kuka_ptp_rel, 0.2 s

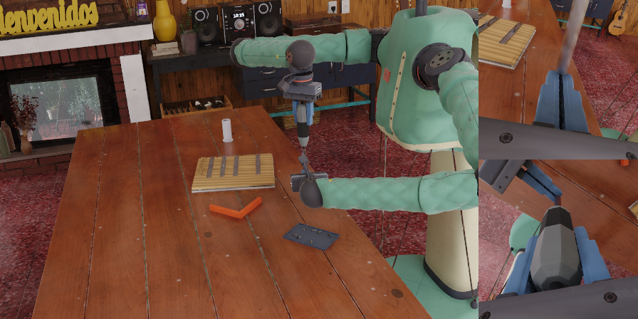R joints 92 11 -80 114 96 -99 59, 538 181 1087, 0 0 -100, 71 -71 0, 34. L joints 55 72 -79 121 -21 48 -102, 542 194 908, -17 -97 -15, -99 17 0, 2. Torso joints 643. Camera 1000 1741 1659, -14 -91 -39, -98 19 -8

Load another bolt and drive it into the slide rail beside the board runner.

R: GRIP(0.0)
L: PTP_REL {A1 -0.06, A2 -0.05, A3 0.00, A4 -0.09, A5 0.06, A6 0.05, A7 -0.06}
L: GRIP(15.8)
